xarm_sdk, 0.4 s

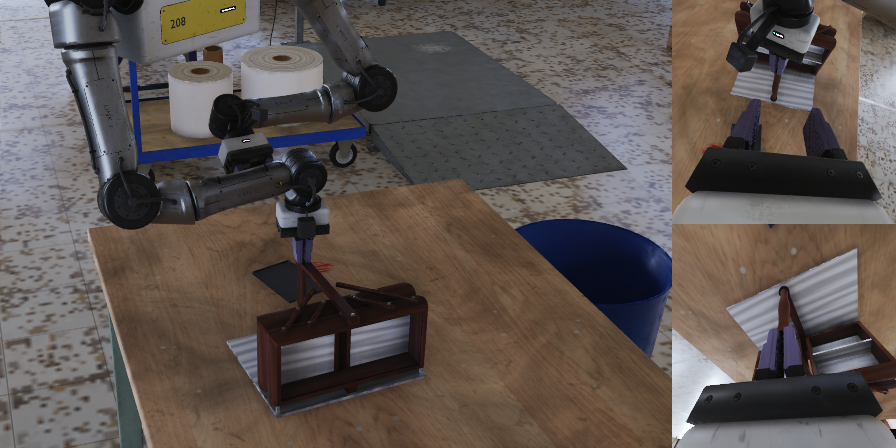R 323 24 182, 0 0 -100, 57 82 -1, 5. L 168 61 269, 82 -26 -50, -31 -95 0, 54. Base. Camera 1549 -1257 1174, -59 66 -46, 74 67 2
right.set_servo_cartesian([323.0, 23.7, 181.6, -179.7, 0.0, 145.1])
right.set_gripper_position(47)
left.set_servo_cartesian([167.9, 60.7, 268.8, -179.6, -59.8, -18.2])
left.set_gripper_position(492)
base.move(0.0, 0.0, 0.0)

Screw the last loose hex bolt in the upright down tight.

right.set_servo_cartesian([322.7, 23.6, 181.6, -180.1, 0.1, 126.7])
right.set_gripper_position(182)
left.set_servo_cartesian([167.7, 60.7, 268.9, -179.6, -59.8, -18.2])
base.move(-0.1, -0.1, 0.0)
